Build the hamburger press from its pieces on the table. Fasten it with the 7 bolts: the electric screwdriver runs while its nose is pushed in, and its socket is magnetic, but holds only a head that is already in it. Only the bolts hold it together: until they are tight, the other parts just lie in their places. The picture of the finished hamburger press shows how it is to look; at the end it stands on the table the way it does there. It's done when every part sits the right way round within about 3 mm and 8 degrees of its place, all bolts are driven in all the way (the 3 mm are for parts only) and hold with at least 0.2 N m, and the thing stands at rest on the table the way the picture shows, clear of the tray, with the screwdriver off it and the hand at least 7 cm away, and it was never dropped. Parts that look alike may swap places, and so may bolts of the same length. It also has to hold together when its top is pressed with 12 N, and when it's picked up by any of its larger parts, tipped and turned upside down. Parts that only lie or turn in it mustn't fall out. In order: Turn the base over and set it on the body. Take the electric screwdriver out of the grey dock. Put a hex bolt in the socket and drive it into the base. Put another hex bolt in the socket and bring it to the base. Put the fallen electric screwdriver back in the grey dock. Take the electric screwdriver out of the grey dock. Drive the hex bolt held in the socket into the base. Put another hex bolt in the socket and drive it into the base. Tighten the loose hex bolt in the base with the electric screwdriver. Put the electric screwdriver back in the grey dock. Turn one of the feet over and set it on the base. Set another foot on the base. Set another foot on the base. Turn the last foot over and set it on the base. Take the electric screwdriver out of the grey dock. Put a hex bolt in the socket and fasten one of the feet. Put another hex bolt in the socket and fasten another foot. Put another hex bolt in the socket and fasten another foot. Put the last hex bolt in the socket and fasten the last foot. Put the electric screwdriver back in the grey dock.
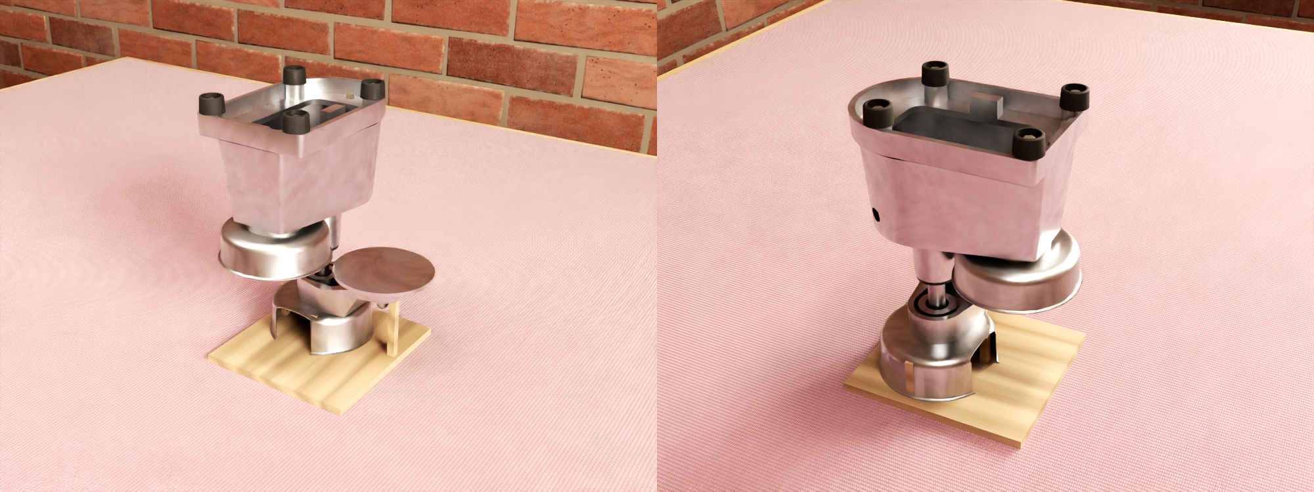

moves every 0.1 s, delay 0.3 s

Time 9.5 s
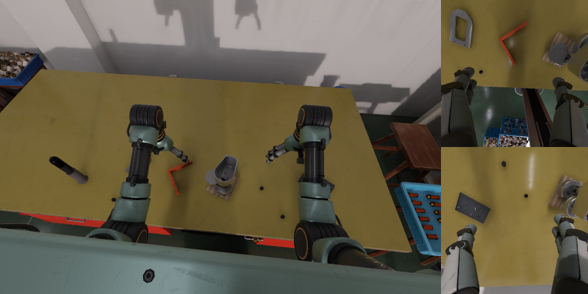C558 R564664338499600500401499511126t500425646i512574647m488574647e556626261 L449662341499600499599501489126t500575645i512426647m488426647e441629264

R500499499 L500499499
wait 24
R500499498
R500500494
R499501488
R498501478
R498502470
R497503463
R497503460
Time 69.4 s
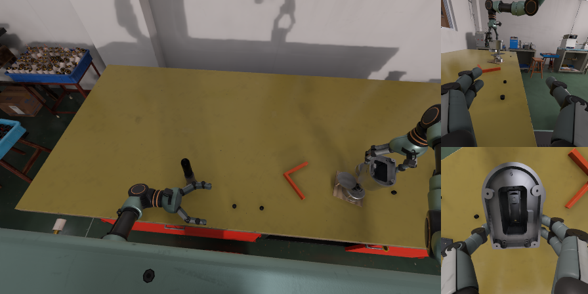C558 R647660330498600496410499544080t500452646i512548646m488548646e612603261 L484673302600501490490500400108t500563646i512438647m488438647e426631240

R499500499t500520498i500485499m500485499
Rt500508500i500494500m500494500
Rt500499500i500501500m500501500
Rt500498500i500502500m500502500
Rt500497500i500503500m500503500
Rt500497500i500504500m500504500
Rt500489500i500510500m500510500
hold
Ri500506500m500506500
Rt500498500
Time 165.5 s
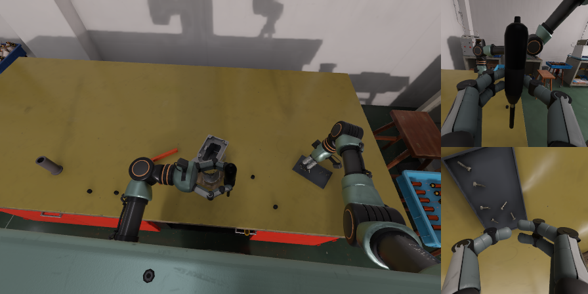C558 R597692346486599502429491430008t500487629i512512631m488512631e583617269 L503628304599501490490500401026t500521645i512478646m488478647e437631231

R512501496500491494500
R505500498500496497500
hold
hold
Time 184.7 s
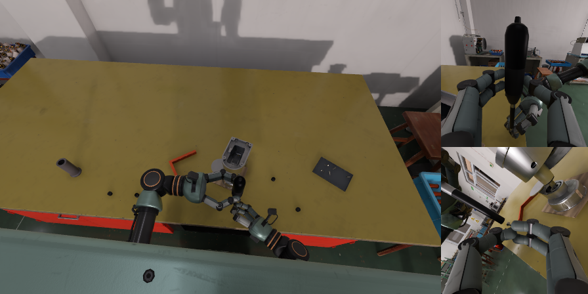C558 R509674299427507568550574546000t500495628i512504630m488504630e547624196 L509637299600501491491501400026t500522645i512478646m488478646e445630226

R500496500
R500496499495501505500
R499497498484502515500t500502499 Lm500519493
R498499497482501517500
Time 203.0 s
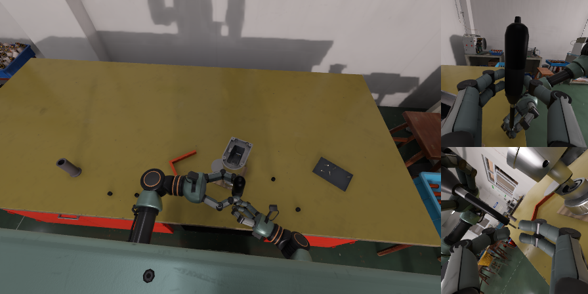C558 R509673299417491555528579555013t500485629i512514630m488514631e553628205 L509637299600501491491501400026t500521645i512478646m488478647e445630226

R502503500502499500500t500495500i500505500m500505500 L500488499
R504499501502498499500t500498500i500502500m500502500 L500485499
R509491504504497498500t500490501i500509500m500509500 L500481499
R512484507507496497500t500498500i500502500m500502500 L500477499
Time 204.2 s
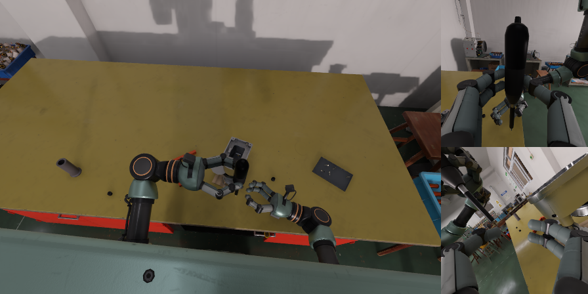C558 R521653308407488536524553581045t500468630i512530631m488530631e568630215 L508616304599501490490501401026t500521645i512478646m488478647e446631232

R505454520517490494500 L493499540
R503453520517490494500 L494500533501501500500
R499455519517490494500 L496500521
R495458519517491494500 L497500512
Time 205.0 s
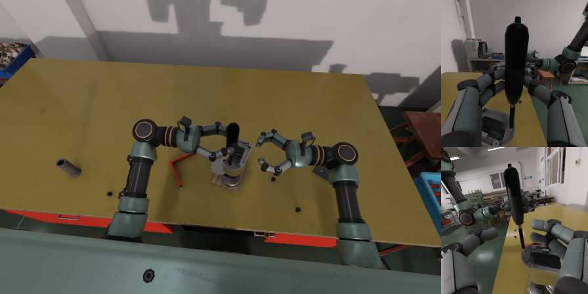C558 R523618323400496505504506600048t500467629i512532631m488532631e575629242 L505615326599501486486501401026t500521645i512478646m488478647e439631257

R481496500
R488498499
R494499499
R498499499
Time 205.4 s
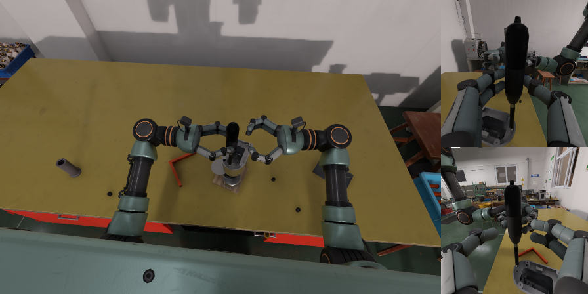C558 R515613325400499501501500600048t500467629i512532631m488532631e567630248 L505615327599501486486501401026t500521645i512478646m488478647e440631257

hold
hold
hold
hold
hold
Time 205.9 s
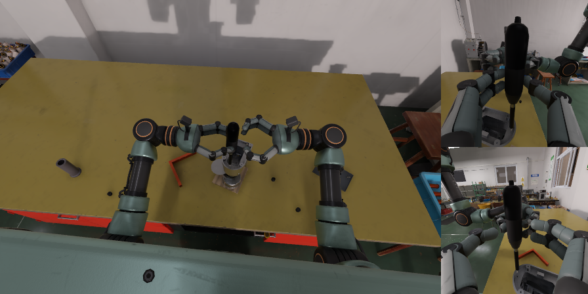C558 R514613325400499501501500600048t500467629i512532631m488532631e565630248 L505615327599501486486501401026t500521645i512478646m488478647e439631257

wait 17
L500500498
L500501498
L501504498
L501506499
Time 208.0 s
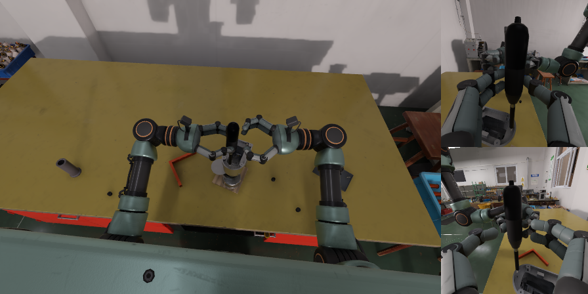C558 R514613325400499501501500600048t500467629i512532631m488532631e565630248 L505615327599501486486501401026t500521645i512478646m488478647e440631257

L501507499
L500505499
L500502498
L500500498
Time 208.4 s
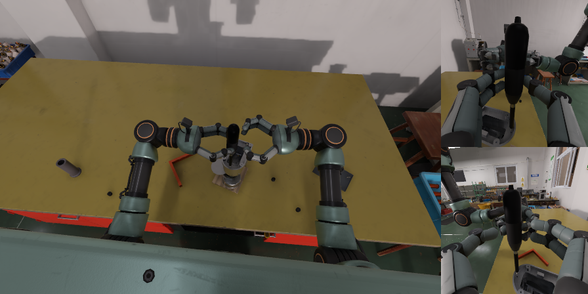C558 R514613325400499501501500600048t500467629i512532631m488532631e565630248 L505618327599501486486501401026t500521645i512478646m488478647e440631256

hold
hold
hold
hold
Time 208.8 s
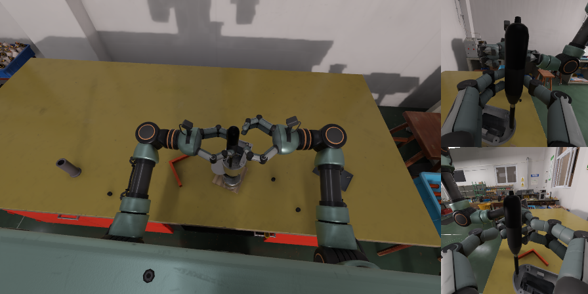C558 R514613325400499501501500600048t500467629i512532631m488532631e565630248 L505619326599501486486501401026t500521645i512478646m488478647e440631256

hold
hold
hold
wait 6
L500500499
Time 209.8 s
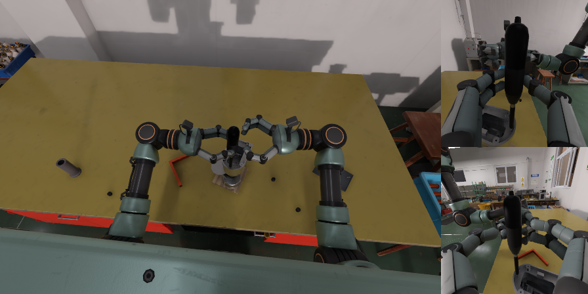C558 R514613325400499501501500600048t500467629i512532631m488532631e565630248 L505619326599501486486501401026t500521645i512478646m488478647e440631256

L500501498
L500501498
hold
hold
hold
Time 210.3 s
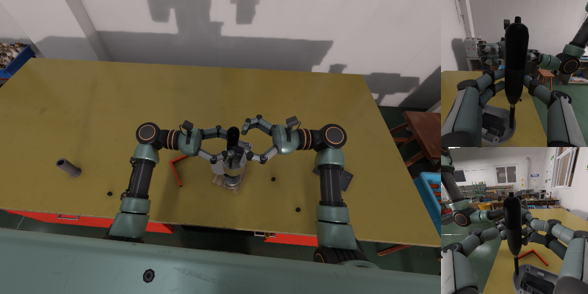C558 R514613325400499501501500600048t500467629i512532631m488532631e565630248 L505620326599501486486501401026t500521645i512478646m488478647e440631256

hold
hold
hold
hold
L500500499
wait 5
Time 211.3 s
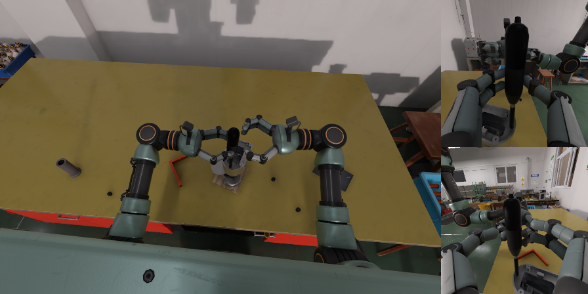C558 R514613325400499501501500600048t500467629i512532631m488532631e565630248 L505620326599501486486501401026t500521645i512478646m488478647e440631256

Li500520492
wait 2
L499500499
L499501499
L499502498
L500502498
L500502499
hold
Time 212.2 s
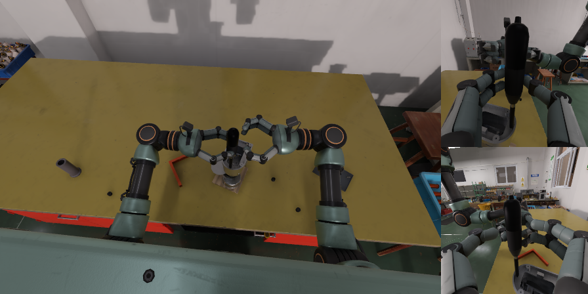C558 R514613325400499501501500600048t500467629i512532631m488532631e565630248 L505621326599501486486501401026t500521645i512479646m488478647e440631256

L500501499
L500500499
hold
hold
hold
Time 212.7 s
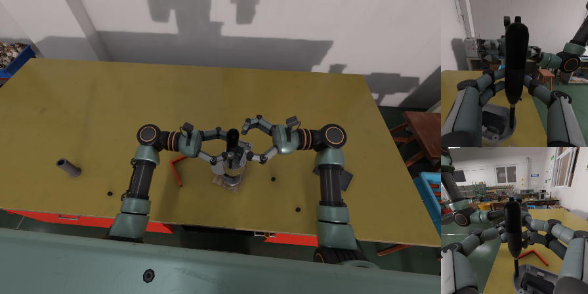C558 R514613325400499501501500600048t500467629i512532631m488532631e565630249 L505622326599501486486501401026t500522645i512479646m488478647e440631256

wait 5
L499501499
L498502500
hold
hold
L500502499
hold
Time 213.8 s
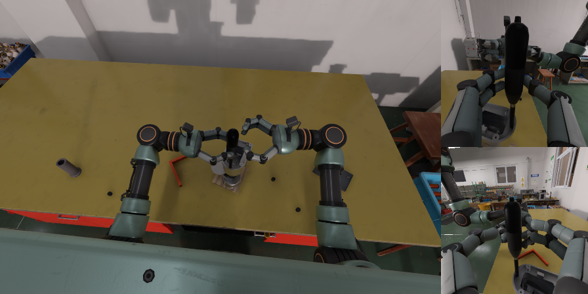C558 R514613325400499501501500600048t500467629i512532631m488532631e565630249 L505622327599501486486501401026t500522645i512478646m488478647e440631256

L500503499
hold
hold
hold
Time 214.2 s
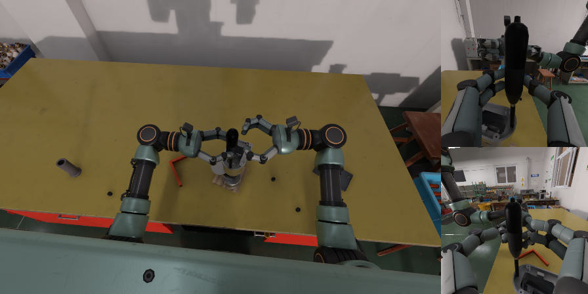C558 R514613326400499501501500600048t500467629i512532631m488532631e565630249 L505622327599500486486501401026t500522645i512478646m488478647e440631256

hold
L499503499
hold
hold
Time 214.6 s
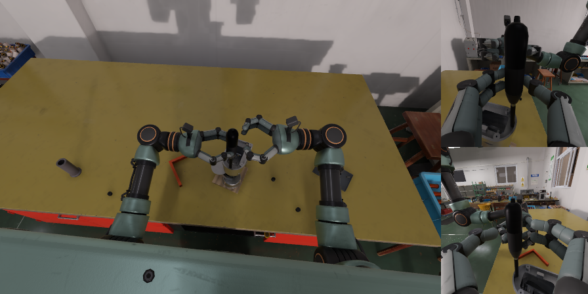C558 R514613326400499501501500600048t500467629i512532631m488532631e565630249 L505622327599500486486501401026t500522645i512478646m488478647e440631256

hold
hold
Lm500518494
hold
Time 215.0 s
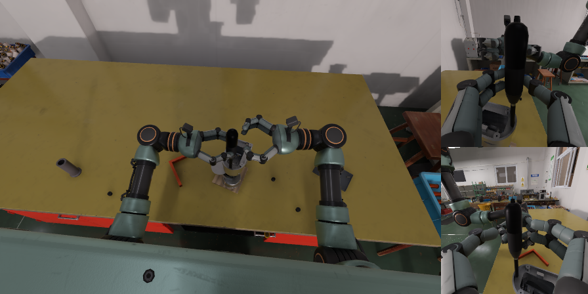C558 R514613326400499501501500600048t500467629i512532631m488532631e565630249 L505623327599500486486501401026t500522645i512479646m488479646e440631256

Li500519493
L500501499
hold
hold
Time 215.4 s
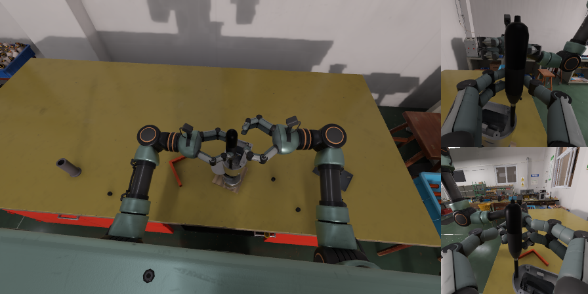C558 R514613326400499501501500600048t500467629i512532631m488532631e565630249 L505623327599500487487501401026t500522645i512478646m488479646e440631256

hold
hold
hold
hold
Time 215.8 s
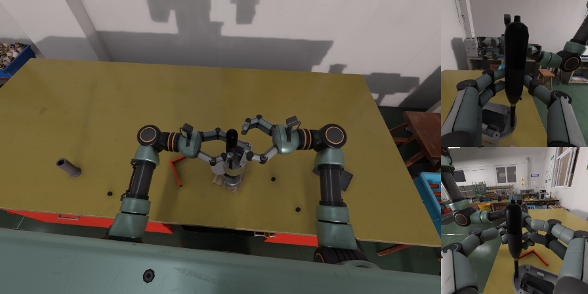C558 R514613326400499501501500600048t500467629i512532631m488532631e565630249 L505623327599501486486501401026t500522645i512478646m488479647e440631256

hold
hold
hold
hold
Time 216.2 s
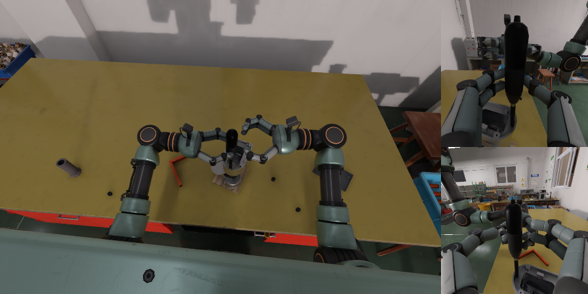C558 R514613326400499501501500600048t500467629i512532631m488532631e565630249 L505623327599501486486501401026t500522645i512478646m488479647e440631256

hold
R499499499
R495500499
R491500499
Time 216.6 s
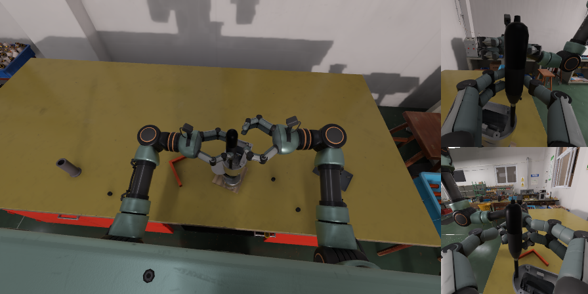C558 R514613326400499501501500600048t500467629i512532631m488532631e565630249 L505623327599501486486501401026t500522645i512478646m488479647e440631256

R486501499
R483501498
R482501498
R484500498
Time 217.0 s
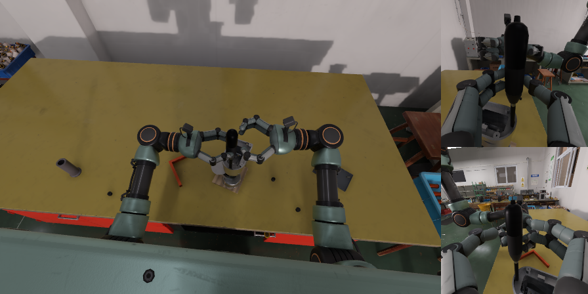C558 R510613326400499501501500600048t500467629i512532631m488532631e562630249 L505623327599501486486501401026t500522645i512478646m488479647e440631256

R489500499
R494500499
R498499499
R499499499
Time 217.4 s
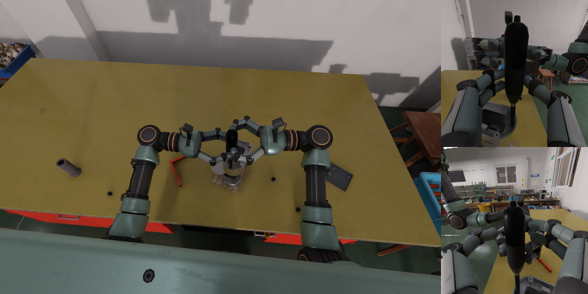C558 R504614325400499501501500600048t500467629i512532631m488532631e555630248 L505623327599500486486501401026t500522645i512478646m488479647e440631256

hold
Rt500504500i500496500m500496500
Rt500505500i500495500m500495500
Rt500504500i500495500m500495500
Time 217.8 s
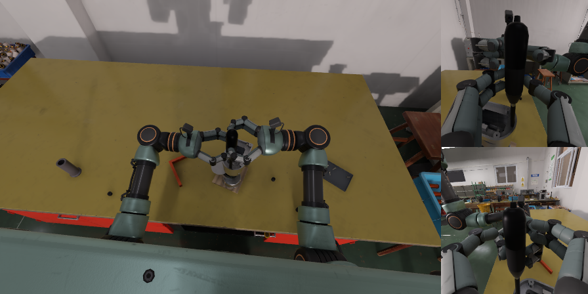C558 R503613325400499501501500600048t500467629i512532631m488532631e554630248 L505623327599501486486501401026t500522645i512478646m488479647e440631256

R501499499i500499500m500499500
Rt500504499i500498499m500498499
Rt500507497i500496498m500495498
Rt500509497i500494498m500493498
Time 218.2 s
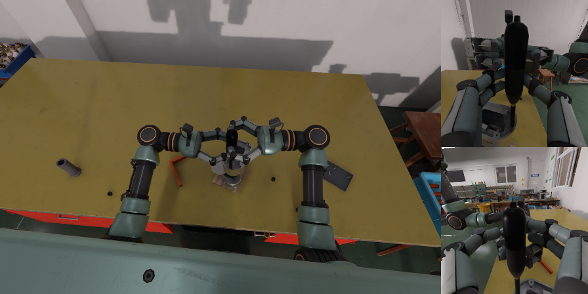C558 R503613325400499501501500600039t500471630i512527631m488527631e554630248 L505623327599500486486501401026t500522645i512478646m488479647e440631256

Rm500494498
Rt500506498i500494498m500495498
Rt500511496i500491497m500491497
hold
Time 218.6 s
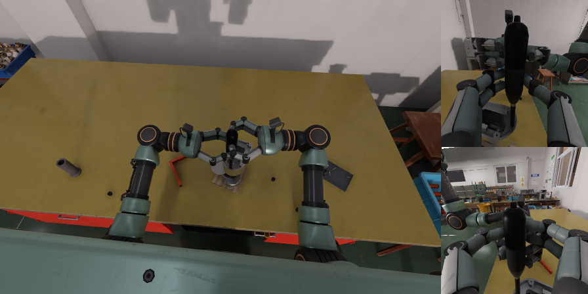C558 R503613325400499501501500600029t500477627i512524629m488523629e554630248 L505623327599500486486501401026t500522645i512478646m488479647e440631256

Rt500512495i500489496m500489496 Lt500475488
Ri500489497
Rt500512495
Lt500475489
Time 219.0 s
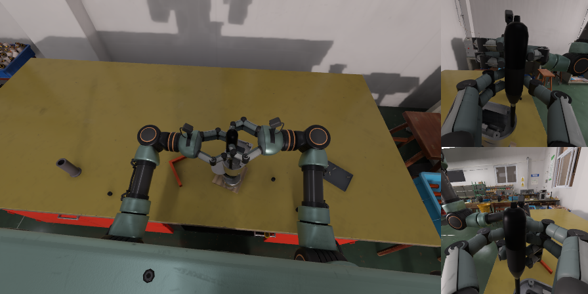C558 R503613325400499501501500600027t500479628i512523629m488522629e554630248 L505623327599500486486501401026t500521645i512478646m488478647e440631256

R501500499i500489496 Lm500519493
hold
hold
hold
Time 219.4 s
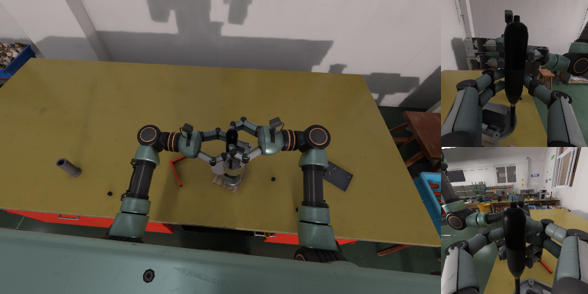C558 R503613325400499501501500600027t500479628i512523629m488522629e554630248 L505623327599501486486501401026t500521645i512478646m488478647e440631256

hold
hold
R500500499t500512494m500489496
R500501499
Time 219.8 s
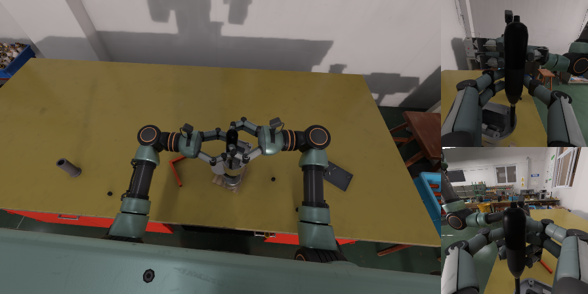C558 R503614325400499501501500600027t500479628i512523630m488522630e554630248 L505623327599501486486501401026t500521645i512478646m488478647e440631256

hold
L500501499
L500501499
hold
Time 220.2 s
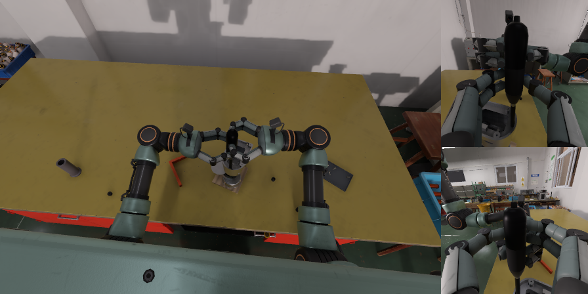C558 R503614325400499501501500600027t500479628i512523630m488522630e554630248 L505623327599501487487501401026t500521645i512478646m488478646e440631256

hold
R500501499 L499501499
hold
hold
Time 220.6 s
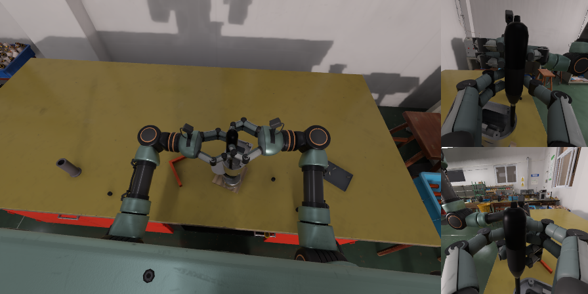C558 R503614325400499501501500600027t500479628i512523630m488522630e554630248 L505623327599501487487501401026t500521645i512478646m488478646e440631256

L500501499
hold
Li500519494
hold
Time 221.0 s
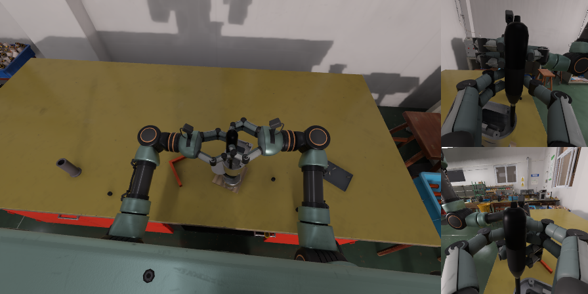C558 R503614325400499501501500600027t500479628i512523630m488522630e554630248 L505623327599500487487501401026t500521645i512478646m488478646e440631256

hold
R500502500t500512495
R500501500
Ri500488495
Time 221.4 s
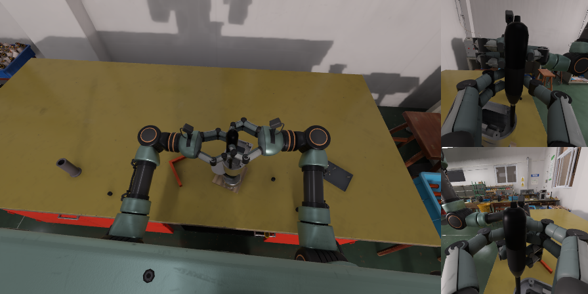C558 R503614325400499501501500600027t500479628i512523630m488522630e554630248 L505623327599500487487501401026t500521645i512478646m488478646e440631256

hold
Li500520493
R500500499501499500500
hold
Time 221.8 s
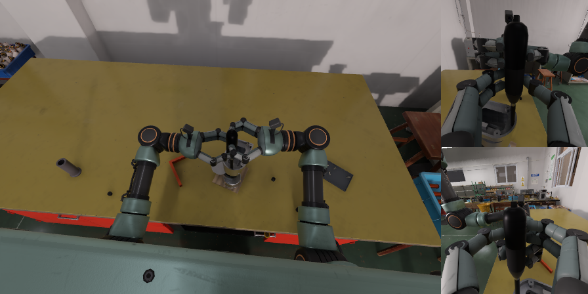C558 R503614325400499501501500600027t500479628i512523630m488522630e554630248 L505624327599500487487501401026t500521645i512478646m488478647e440631256

R500501500 L499501500
hold
hold
R501500499 L499500499
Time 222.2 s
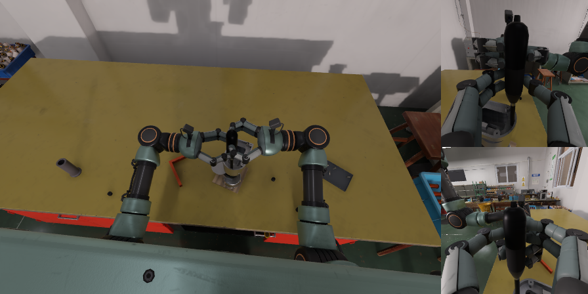C558 R503614325400499500500500600027t500479628i512522630m488522630e554630249 L505624327599501486486501401026t500521645i512478646m488478647e440631256

hold
hold
hold
L499501499
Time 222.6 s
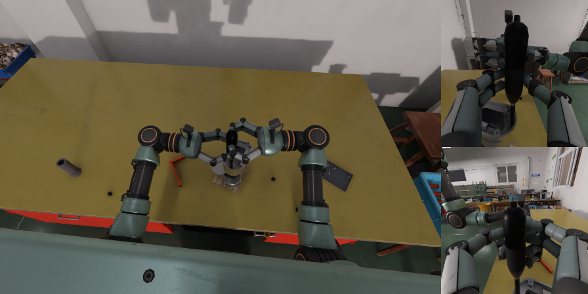C558 R503615325400499500500500600027t500479628i512522630m488522630e554630249 L505624327599501487487501401026t500521645i512478646m488478647e440631256

hold
hold
hold
R500501499
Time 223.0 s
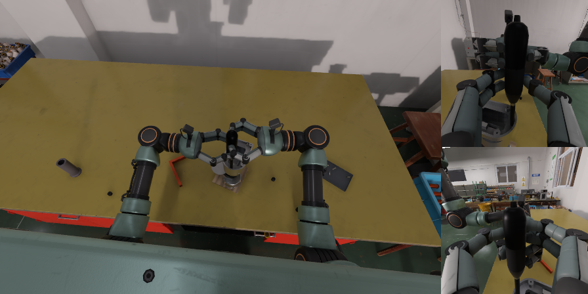C558 R503615325400499500500499600027t500479629i512522630m488522630e554630249 L505624327599500487487501401026t500521645i512478646m488478647e440631256

Rm500490496
hold
hold
Ri500489494
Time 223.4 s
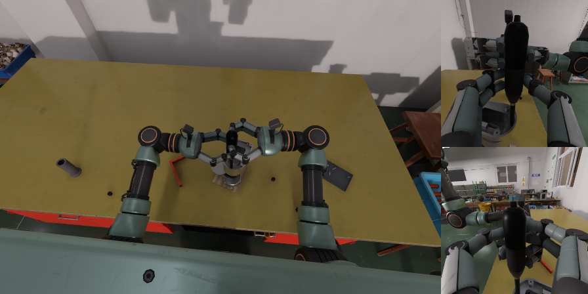C558 R503615325400499500500499600026t500479628i512522630m488522630e554630249 L505624327599501486486501401026t500521645i512478646m488478647e440631256

L500501500
R501501500
L499501499
hold
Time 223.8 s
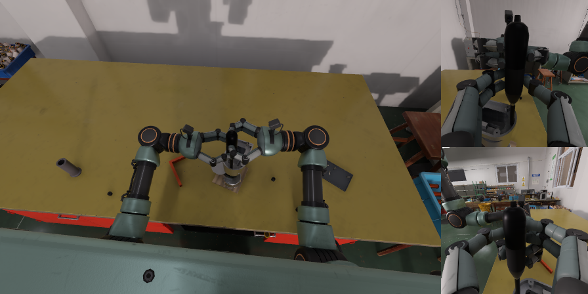C558 R503615325400499500500499600026t500479628i512522630m488522630e554630249 L505624327599501486486501401026t500521645i512478646m488478647e440631256

Ri500489495
Rt500513493
hold
R501501499 L499501499
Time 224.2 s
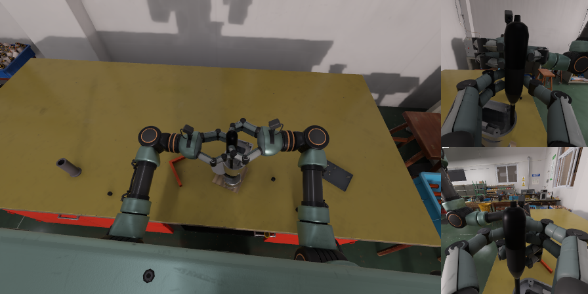C558 R503615325400499500500499600026t500479629i512522630m488522630e554630249 L505624327599501487486501401026t500521645i512478646m488478647e440631256

hold
hold
hold
hold
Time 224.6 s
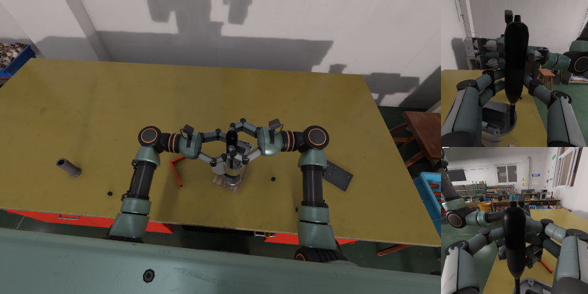C558 R503615325400499500500499600026t500479628i512522630m488522630e554630249 L505624327599501486486501401026t500521645i512478646m488478647e440631256

hold
hold
hold
hold
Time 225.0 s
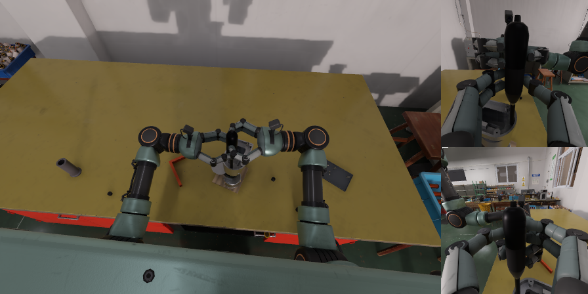C558 R503615325400499500500499600026t500479628i512522630m488522630e554630249 L505624327599501486486501401026t500521645i512478646m488478647e440631256

hold
hold
L499501499
hold
